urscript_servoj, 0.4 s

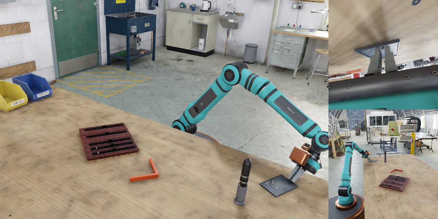R joints -76 30 85 -45 80 117, 422 757 23, 64 -32 -70, 46 89 2, 8. Base. Camera 1671 808 858, -77 -47 -43, -54 84 5
servoj([-1.3188, 0.5244, 1.4784, -0.7896, 1.3916, 2.0488])
rq_move(236)
set_base([0.000, 0.000, 0.0000])

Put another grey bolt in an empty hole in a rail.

servoj([-1.3190, 0.5190, 1.4672, -0.7865, 1.4047, 2.0360])
rq_move(242)
